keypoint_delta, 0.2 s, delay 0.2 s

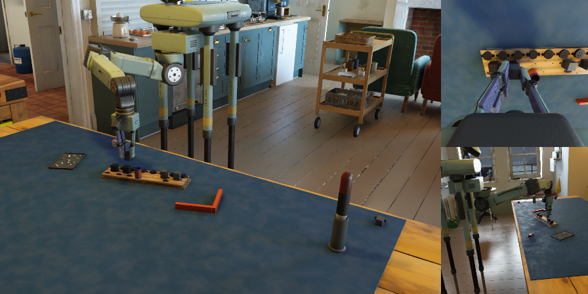R -323 611 1458, 1 100 1, 96 -1 -27, 20. Base. Camera 707, 1 37 93, 100 -2 0

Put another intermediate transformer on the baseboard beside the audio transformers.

R541525478508499496492499502
